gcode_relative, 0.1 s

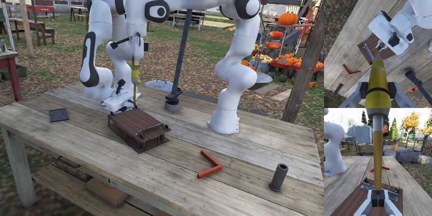R 436 -31 188, 0 100 0, 100 0 0, 2. L 436 -21 402, -1 1 -100, -75 -66 0, 34. Camera 1263 511 648, -82 -38 -43, -45 89 8

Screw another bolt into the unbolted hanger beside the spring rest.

T1 G91 G1 X0.0 Y0.0 Z0.0 A0.0 B0.0 C0.0 S0.0
T2 G91 G1 X0.0 Y0.0 Z0.0 A0.0 B0.0 C0.0 S0.0
